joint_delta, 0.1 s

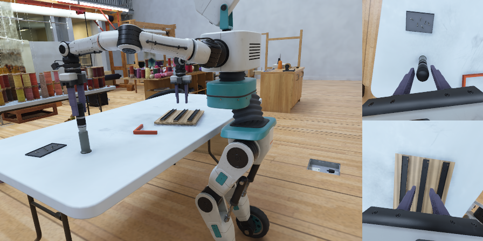R joints 87 40 -93 105 -93 86 137, 443 -165 108, 0 0 -100, -95 -31 0, 46. L joints 113 54 -124 55 -71 85 21, 530 523 189, 0 0 -100, 42 -91 0, 54. Torso joints 337. Base. Camera -401 1152 409, 53 -81 -26, -84 -53 -5

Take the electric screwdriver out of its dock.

L469505502508498467504496
